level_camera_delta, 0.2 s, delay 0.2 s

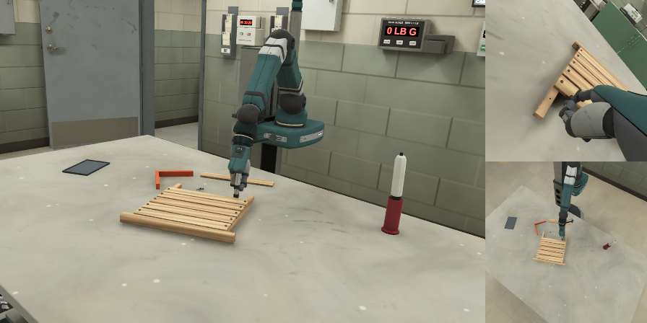R 18 473 1241, 5 99 12, -37 13 -92, 0, tips 33 78 95, 29 106 123, 5 41 64. Base. Camera 501, 2 29 96, 100 -6 0

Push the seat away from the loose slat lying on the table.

R492500482500500500500t500500500i500506498m500500500 B500500500
